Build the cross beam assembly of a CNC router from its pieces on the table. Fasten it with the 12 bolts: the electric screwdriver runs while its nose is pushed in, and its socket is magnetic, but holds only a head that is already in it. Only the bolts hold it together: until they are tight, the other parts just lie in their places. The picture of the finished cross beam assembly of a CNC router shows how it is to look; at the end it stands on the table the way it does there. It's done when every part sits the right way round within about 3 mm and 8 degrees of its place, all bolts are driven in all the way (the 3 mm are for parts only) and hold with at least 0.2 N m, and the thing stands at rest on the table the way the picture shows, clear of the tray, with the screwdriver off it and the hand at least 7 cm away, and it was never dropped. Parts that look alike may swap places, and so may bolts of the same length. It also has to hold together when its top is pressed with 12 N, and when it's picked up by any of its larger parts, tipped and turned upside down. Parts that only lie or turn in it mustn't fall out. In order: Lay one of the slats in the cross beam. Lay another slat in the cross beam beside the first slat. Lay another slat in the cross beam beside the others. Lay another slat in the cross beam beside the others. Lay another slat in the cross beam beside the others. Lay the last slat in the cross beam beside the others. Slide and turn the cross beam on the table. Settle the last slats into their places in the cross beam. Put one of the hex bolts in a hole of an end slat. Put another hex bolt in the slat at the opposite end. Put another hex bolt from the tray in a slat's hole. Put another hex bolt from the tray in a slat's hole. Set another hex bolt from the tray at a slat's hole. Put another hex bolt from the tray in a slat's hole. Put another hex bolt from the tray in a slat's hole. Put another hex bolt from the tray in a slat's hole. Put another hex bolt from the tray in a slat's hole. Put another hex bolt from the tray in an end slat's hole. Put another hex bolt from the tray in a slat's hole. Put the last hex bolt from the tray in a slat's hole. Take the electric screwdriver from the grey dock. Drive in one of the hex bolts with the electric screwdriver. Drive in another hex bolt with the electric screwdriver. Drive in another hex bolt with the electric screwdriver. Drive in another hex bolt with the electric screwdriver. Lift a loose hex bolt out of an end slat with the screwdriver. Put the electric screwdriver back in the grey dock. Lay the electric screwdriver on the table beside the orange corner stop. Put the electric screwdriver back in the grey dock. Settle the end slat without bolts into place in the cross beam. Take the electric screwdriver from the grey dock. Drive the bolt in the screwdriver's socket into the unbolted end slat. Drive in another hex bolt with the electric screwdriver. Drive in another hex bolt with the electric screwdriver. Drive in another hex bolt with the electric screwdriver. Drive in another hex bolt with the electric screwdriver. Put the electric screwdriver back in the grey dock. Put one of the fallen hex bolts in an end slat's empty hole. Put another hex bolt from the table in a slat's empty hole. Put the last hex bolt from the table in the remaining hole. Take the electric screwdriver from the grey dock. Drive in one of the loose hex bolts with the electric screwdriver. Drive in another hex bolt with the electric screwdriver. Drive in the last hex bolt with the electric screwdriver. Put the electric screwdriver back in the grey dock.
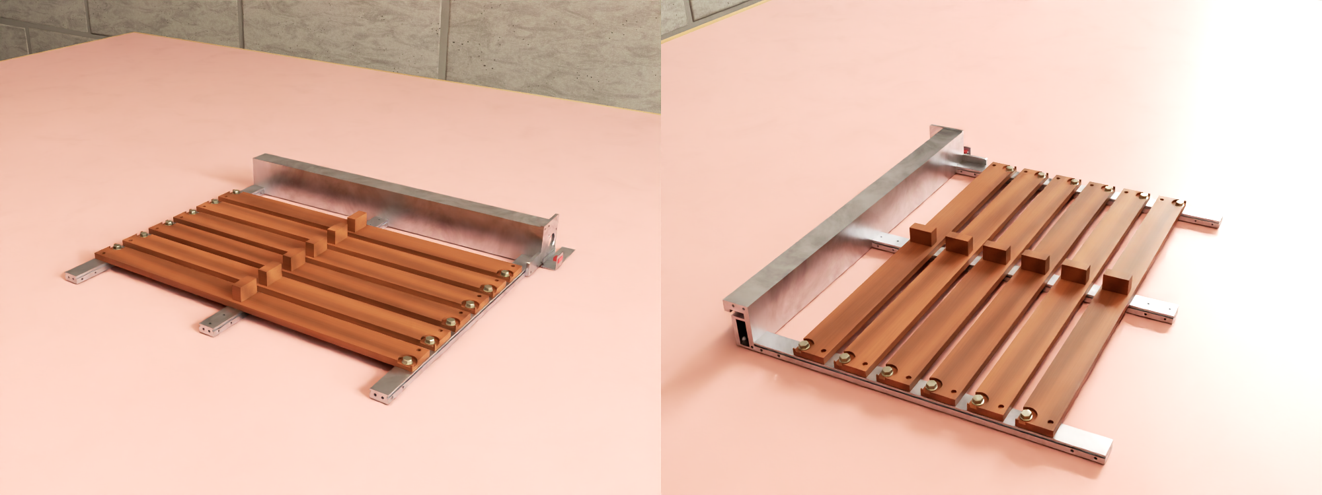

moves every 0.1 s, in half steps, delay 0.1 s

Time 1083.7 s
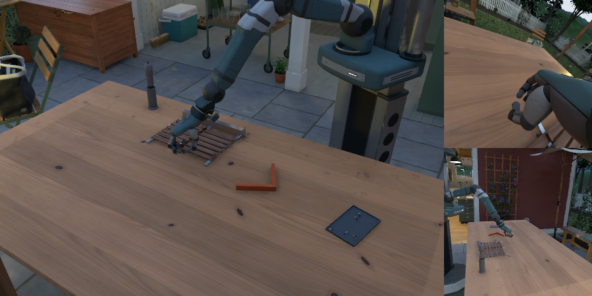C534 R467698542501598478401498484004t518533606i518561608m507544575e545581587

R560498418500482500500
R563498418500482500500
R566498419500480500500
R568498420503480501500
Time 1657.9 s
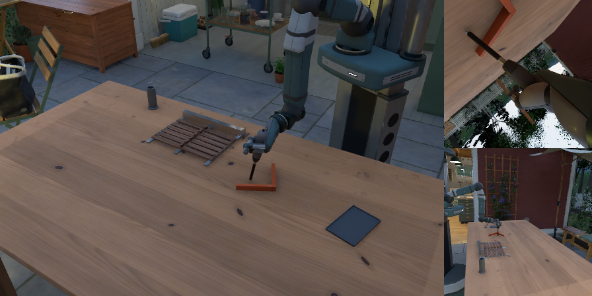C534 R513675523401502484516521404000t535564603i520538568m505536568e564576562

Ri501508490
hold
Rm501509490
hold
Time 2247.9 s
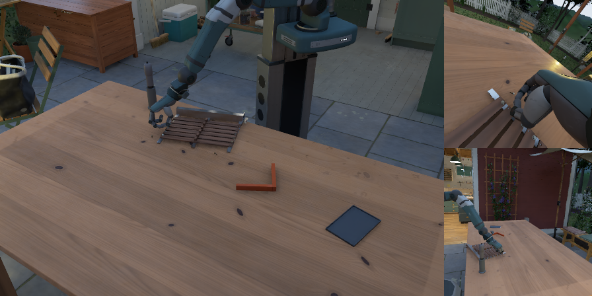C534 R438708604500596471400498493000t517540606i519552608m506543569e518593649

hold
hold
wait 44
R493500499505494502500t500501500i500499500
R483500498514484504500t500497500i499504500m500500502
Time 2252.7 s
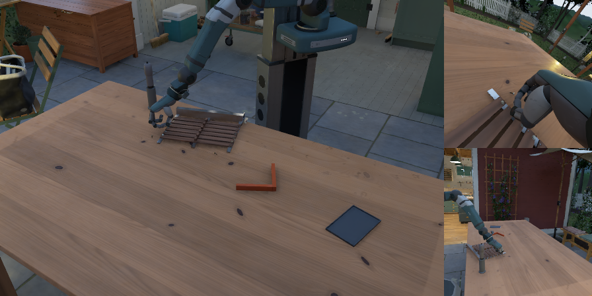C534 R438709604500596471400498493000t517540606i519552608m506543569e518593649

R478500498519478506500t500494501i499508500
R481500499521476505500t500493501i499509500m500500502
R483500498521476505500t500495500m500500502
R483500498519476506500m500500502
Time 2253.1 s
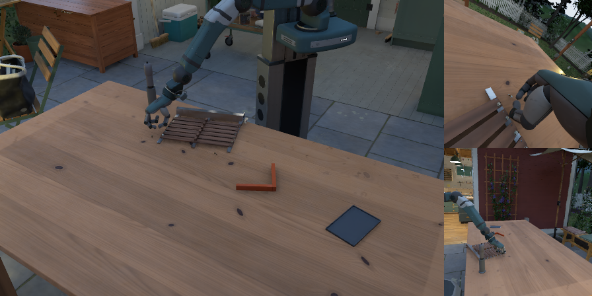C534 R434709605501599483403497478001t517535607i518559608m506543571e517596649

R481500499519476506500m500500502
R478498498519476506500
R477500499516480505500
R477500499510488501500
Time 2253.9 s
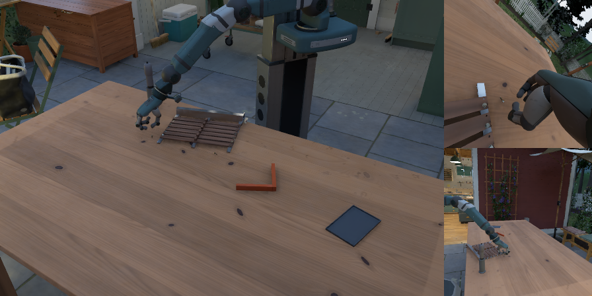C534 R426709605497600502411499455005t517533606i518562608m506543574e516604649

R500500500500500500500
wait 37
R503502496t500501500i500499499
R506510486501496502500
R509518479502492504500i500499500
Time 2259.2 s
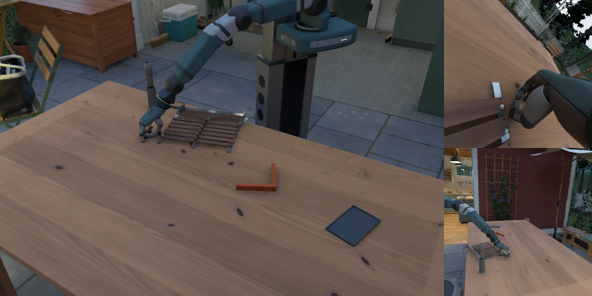C534 R428717600495600502413496451000t518537606i519556608m506543574e517612647

Rt500502500
Rt500503500
Rt500501500
Rt500501499i500498499
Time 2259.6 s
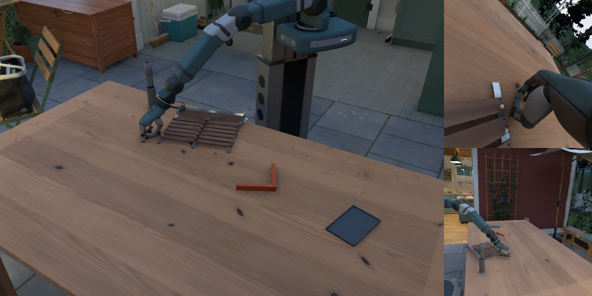C534 R428717600495600502413497451000t518539606i519552608m506543574e517612647

Rt500502498i500497498m500500498
Rm500500497
Rt501503499i501496499m500500497
Rm500500497
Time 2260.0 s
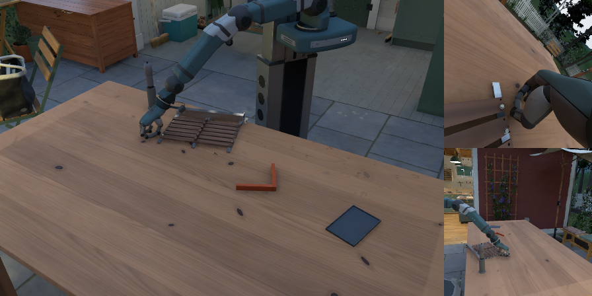C534 R428717600495600502413496451000t518539606i519552607m507543571e517612647

Ri501496498m500500497
Ri500497498
Rm500501498
hold
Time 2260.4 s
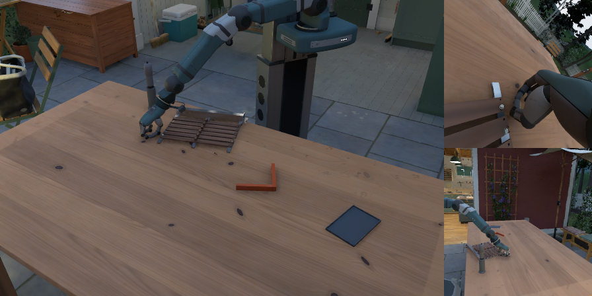C534 R428717600495600502413496451000t518539606i519551608m507543568e517612647

R500498500
R500494500
R500490500
R498486501
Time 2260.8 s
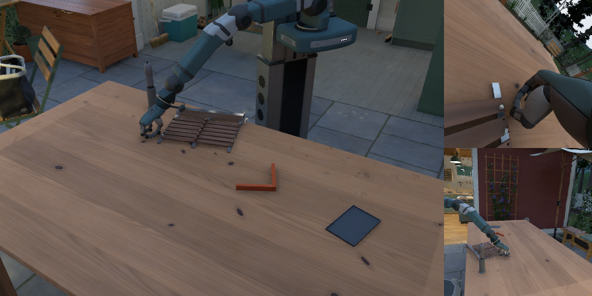C534 R428716600495600502413497451000t518539606i519551608m507544567e517611647

R498484501
R500486500t500503499
hold
hold
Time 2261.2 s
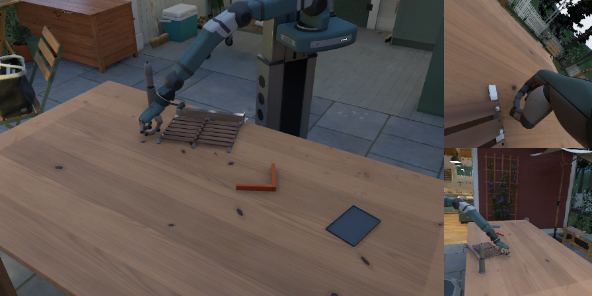C534 R428713600495600502413496451000t518539606i519551608m507544567e517608647

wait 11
Rt500502499
hold
R500494500
R500476500
R509460500497502499500
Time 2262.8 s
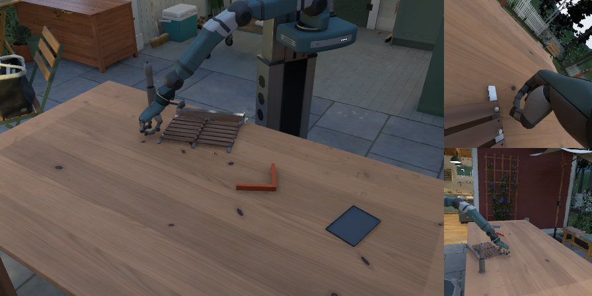C534 R428712600495600502413497451000t518539606i519551608m507544567e517608647

R531450499495504498500
R556452499494504497500
R579470499493506495500
R593492500490506494500
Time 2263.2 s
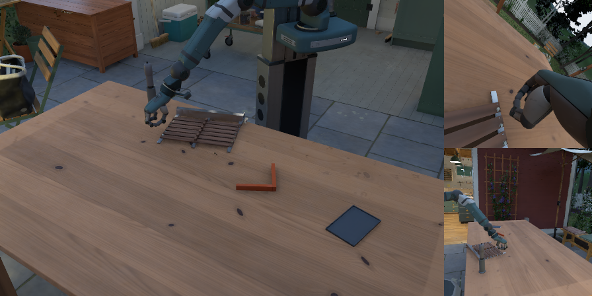C534 R436702600495600498412495453000t518539606i519551608m507544567e519593647

R598502501490506494500
R599502506490508494500
R598500509490508494500i501496497
R599500510489508492500
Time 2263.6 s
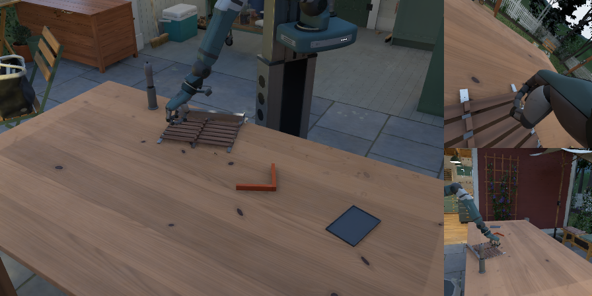C534 R457702601499600491409495459000t518539606i519551608m507544567e524579645

R599502510489508492500
R598504513489508492500
R596504514491508491500
R594502518492506493500
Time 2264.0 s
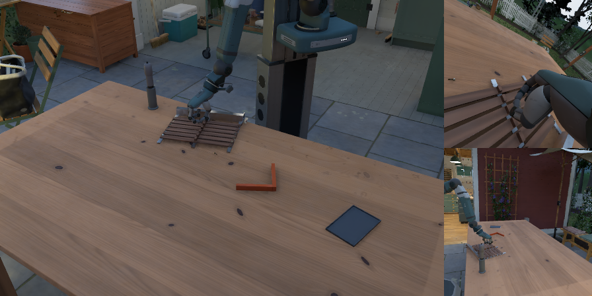C534 R479702603503598482406496465000t518539606i519551608m507544567e529570643

R593498520493504495500
R590498524494502494500
R582502522495500496500
R569508519
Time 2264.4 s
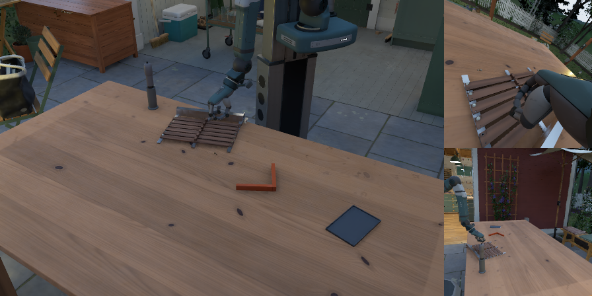C534 R499702608506597477405498468000t518539606i519551608m507544567e533565642

R554518516499496498500
R541526512t499502499
R522530506
R507526501
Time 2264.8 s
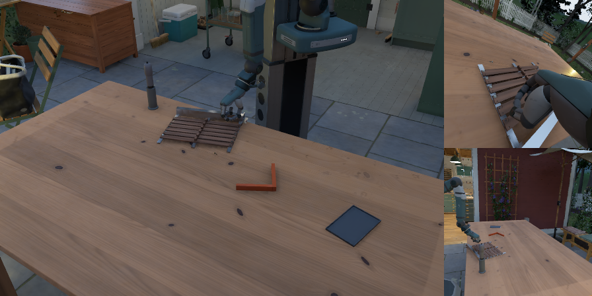C534 R509706612507597476406498466000t518539606i519551608m507544567e534567639

R502514499
hold
Rt500502499
hold
hold
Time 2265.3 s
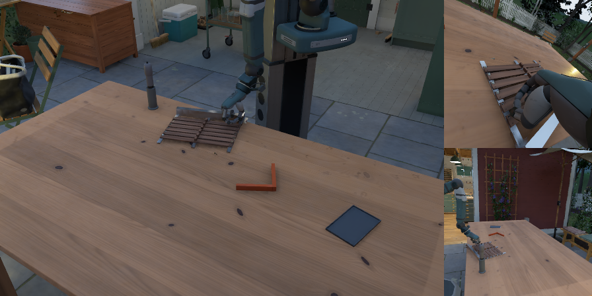C534 R510709612507597476406498466000t517539606i519551608m507544567e533571638

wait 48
R507502492500496500500
R518506479501492502500
R518512479501492502500
R513516486500496500500
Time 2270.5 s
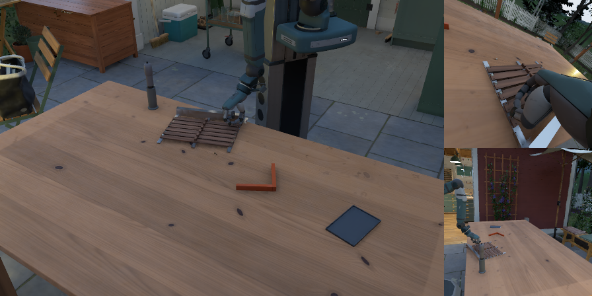C534 R511709610507597477407498463000t517539606i519551608m507544567e534571636

R506514494500498500500
R502510499
R502506499
hold
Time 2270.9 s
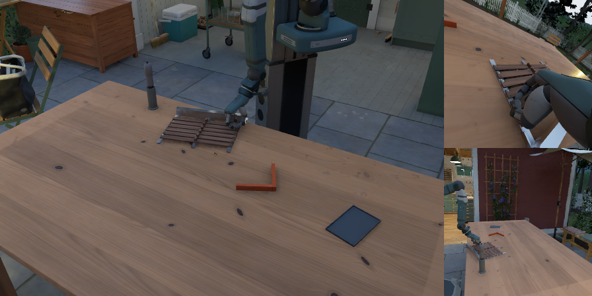C534 R513712608508597477408498461000t517539606i519551608m507544567e534574634

R500502500
hold
hold
hold
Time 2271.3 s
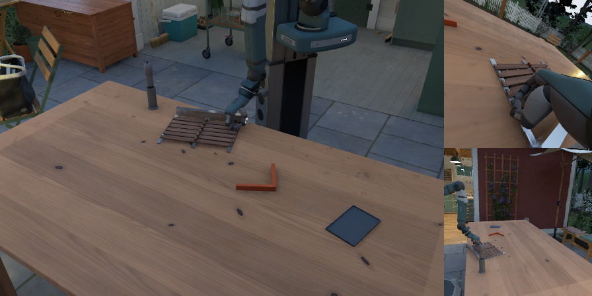C534 R513713608508597477408498461000t517539606i519551608m507544567e534575634

hold
hold
R499498498
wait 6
Ri501497498
Rt500501500i500499499
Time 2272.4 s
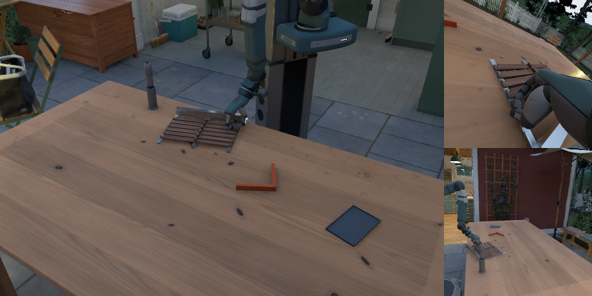C534 R513713608508597477408498461000t517539606i519551608m507544567e534575634

Rt500499500i500501500
Rt500497500i499503500
Rt500495501i499505500
Rt500497500i499506500m500500502
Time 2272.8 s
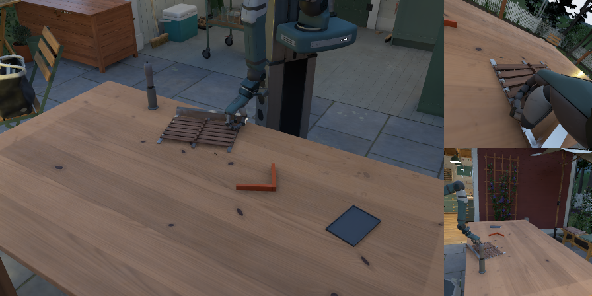C534 R513713608508597477408498461000t517538606i519552608m507544567e534575634

Rt500499500m500499503
Rm500498504
Rm500499504
hold
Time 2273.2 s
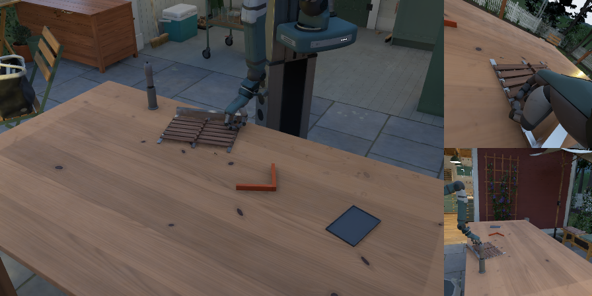C534 R513713608508597477408498461001t517535606i518558608m507543570e534575634

hold
Rm500501502
hold
R500496500
R500492500
R499492503
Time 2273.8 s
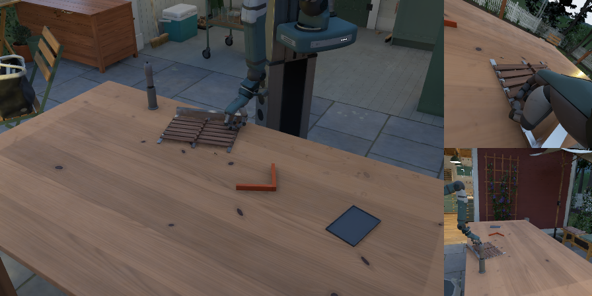C534 R513712608508597477408498461001t517535606i518558608m507543574e534574634

R497494506500502500500t500504500i500496500
R493496513500504500500i501495500
R492498518500506500500
R492502518t501502500i501495500
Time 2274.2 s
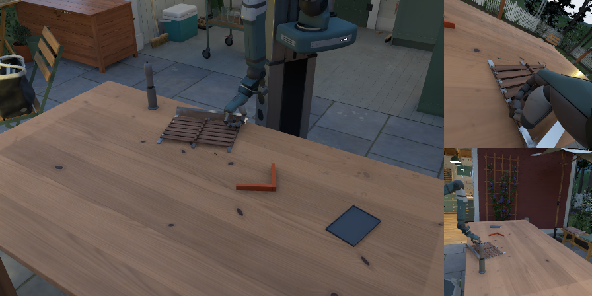C534 R512711609507597477407498462000t517538606i519555608m507543574e534573635

R495506516500504500500t500503500
R497506511t500503500i500498500
Rt500502500
Rt500501498i500497498m500500499
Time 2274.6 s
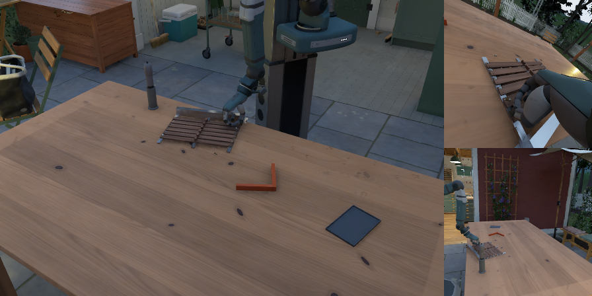C534 R511712612506597476406498465000t517540607i519552608m507544574e532574637

Rm500500497
Rt501501499
Rm500500497
hold
Rm500500498
Rt500502499
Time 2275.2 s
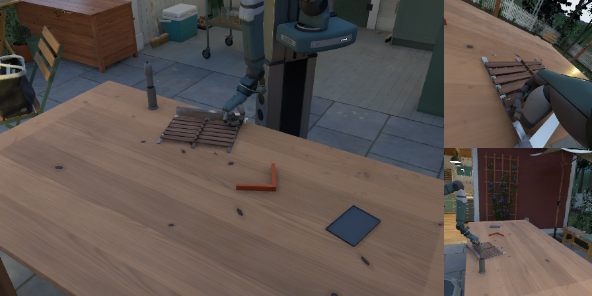C534 R511712612506597477406498465000t517539606i519551608m507544569e532574637

hold
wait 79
R492498498506492503500t500501500i500500499m499500501
R482494496515482508500t500498500i499504500m499500502
R478494496518476508500t500496500i499507500m500499504
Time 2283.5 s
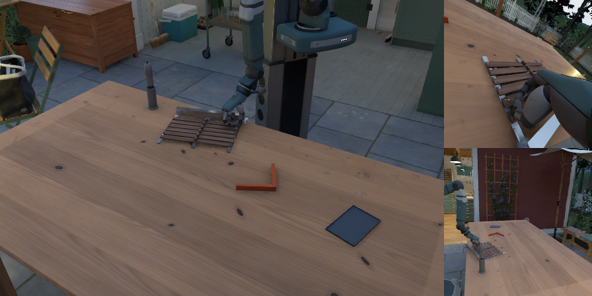C534 R510712612506598480408497461000t517539606i519551607m506544570e532574637

R478498496519476510500i499507500
R476500497516480509500m500500502
R473502496513484507500m500501501
R480508497508492502500
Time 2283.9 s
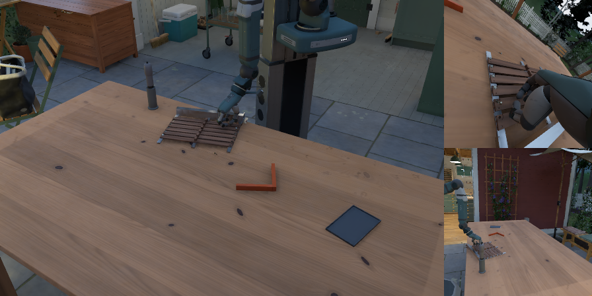C534 R504711612501600494416497446000t517536606i518559607m506543574e532572638

R490512499503498501500
R498510501
R500506500
R500504500
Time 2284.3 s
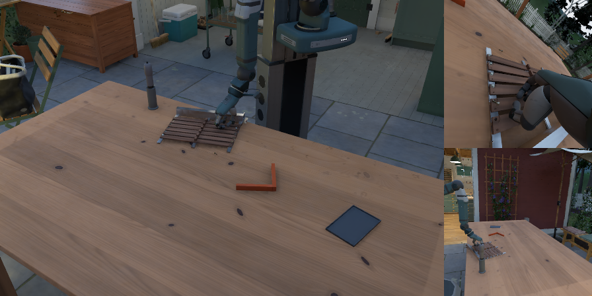C534 R502713612500600496417498444001t517535606i518559607m507544574e531573638

hold
R500502500
hold
hold
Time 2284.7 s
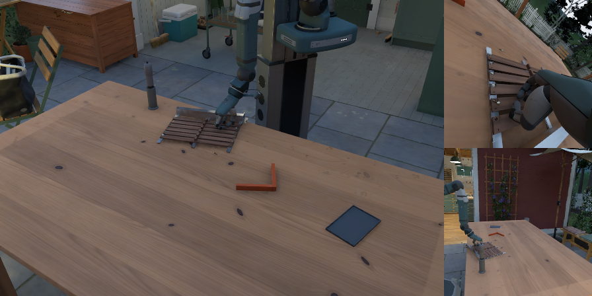C534 R502714612500600496417498444001t517535606i518559607m507544574e531574638

Ri500499501
hold
hold
R501502502t501500501
